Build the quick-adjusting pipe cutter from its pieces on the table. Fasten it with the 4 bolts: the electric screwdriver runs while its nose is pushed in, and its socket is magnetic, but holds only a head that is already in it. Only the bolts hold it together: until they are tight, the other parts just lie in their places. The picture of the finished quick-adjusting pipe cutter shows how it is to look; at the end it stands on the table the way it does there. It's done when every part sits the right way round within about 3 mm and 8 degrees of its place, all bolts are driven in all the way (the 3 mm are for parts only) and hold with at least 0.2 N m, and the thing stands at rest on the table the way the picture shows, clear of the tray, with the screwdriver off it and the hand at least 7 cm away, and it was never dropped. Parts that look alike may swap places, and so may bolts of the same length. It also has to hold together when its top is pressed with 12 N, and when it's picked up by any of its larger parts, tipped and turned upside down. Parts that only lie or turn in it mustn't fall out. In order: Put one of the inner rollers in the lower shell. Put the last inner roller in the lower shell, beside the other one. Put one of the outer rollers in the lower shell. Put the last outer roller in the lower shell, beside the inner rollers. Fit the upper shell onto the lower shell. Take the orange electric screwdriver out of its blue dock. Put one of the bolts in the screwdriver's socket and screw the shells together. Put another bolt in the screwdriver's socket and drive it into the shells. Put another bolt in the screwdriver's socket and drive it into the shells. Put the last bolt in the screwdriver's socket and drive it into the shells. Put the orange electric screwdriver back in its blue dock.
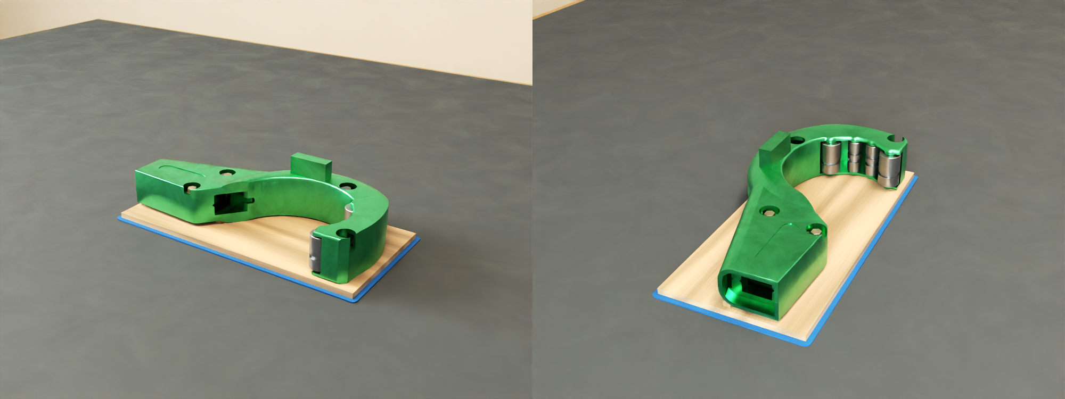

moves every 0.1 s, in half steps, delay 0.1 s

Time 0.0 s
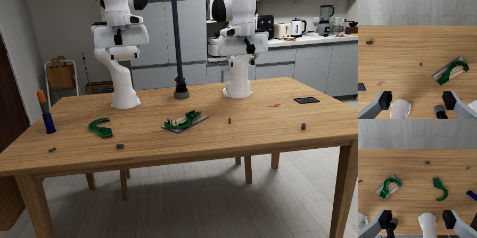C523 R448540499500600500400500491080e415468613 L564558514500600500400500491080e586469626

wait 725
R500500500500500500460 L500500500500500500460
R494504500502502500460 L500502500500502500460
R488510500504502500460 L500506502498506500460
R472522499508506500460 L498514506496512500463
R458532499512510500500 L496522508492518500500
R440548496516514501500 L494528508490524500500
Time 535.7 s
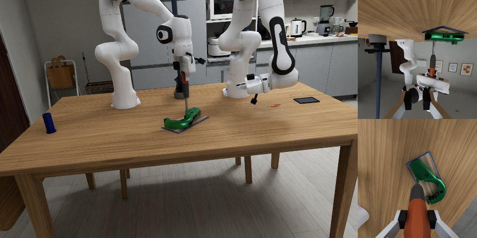C523 R505580562502600500534499406031e422468624 L572598574402514516484500401016e599479603

R484432485
R461436467
R440454448
R428474434
R420486427
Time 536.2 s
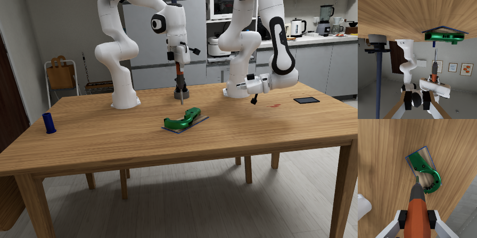C523 R496566554502600500534499406031e416467630 L572598574402514516484500401016e599479603

R418486427
R418488429
R416492433
R414492439
R414488441
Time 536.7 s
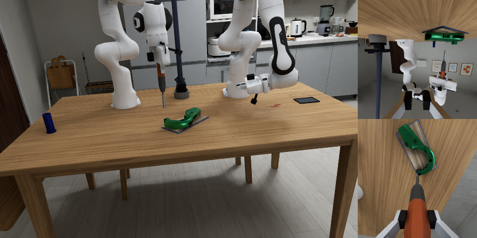C523 R476564537502600500534500406031e413467629 L572598574402514516484500401016e599479603

R410488441
R402490443
R395492453
R393490465
R395488473
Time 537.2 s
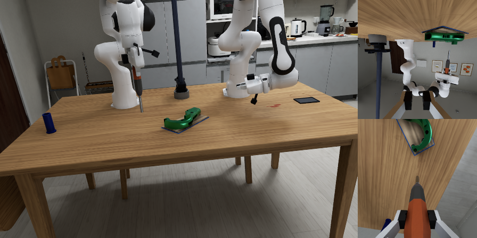C523 R448562522502600500534499406031e410467627 L572598574402514516484500401016e599479603

R395488475
R395488479
R395488483
R394490489
R392494494
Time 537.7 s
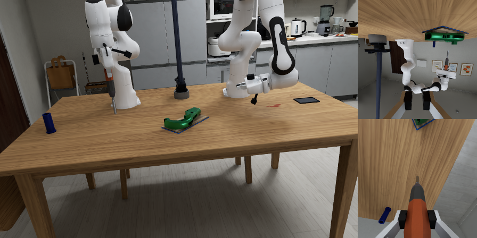C523 R419559516502600500534499406031e406467628 L572598574402514516484500401016e599479603

R390494504
R390492512
R391488514
R393484515
R395484521
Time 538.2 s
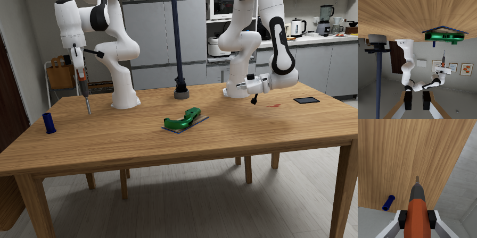C523 R390558518502600500534499406031e403467631 L572598574402514516484500401016e599479603

R397488529
R399490535
R403488537
R409490541
R412492545
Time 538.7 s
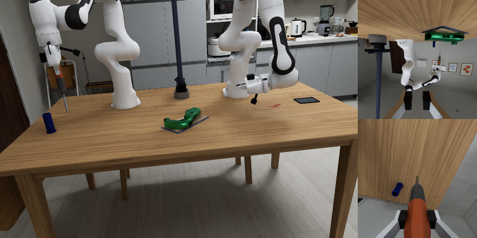C523 R363555527502600500534499406031e400468636 L572598574402514516484500401016e599479603

R410492549
R410490549
R412490549
R418494547
R435506536
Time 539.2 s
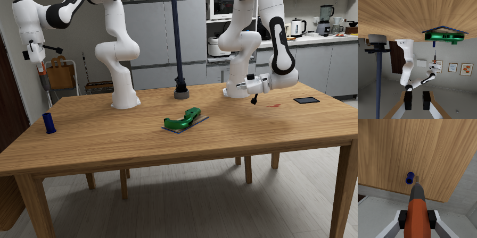C523 R339553540502600499534499406031e399468639 L572598574402514516484500401016e599479603

R457522521
R480528507
R494522500
R500512498
hold
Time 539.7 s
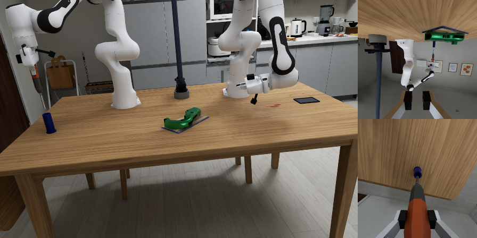C523 R331558544501600500534499406030e398468636 L572598574402514516484500401016e599479603

hold
hold
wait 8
R500504500
R500514500
R500524502
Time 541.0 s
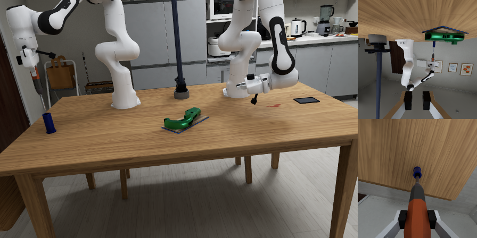C523 R331560544501600500534499406030e398468635 L572598574402514516484500401016e599479603

R500530500
R500532500
R502530500
R502530500
R502534500
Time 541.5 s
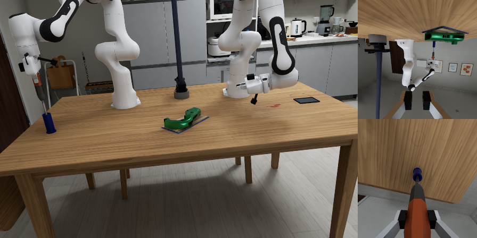C523 R332569544501600500534499406030e397468631 L572598574402514516484500401016e599479603

R500542500
R498550500
R498554500
R500552500
R500538500
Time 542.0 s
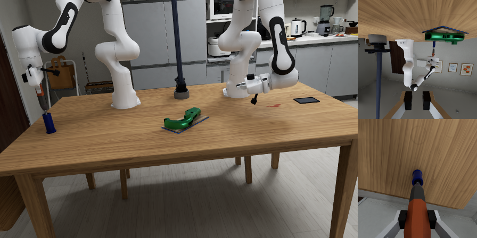C523 R331582544501600500534499406030e396468621 L572598574402514516484500401016e599479603

R500526502
R500514500
R500508500
R500504500
R500504500
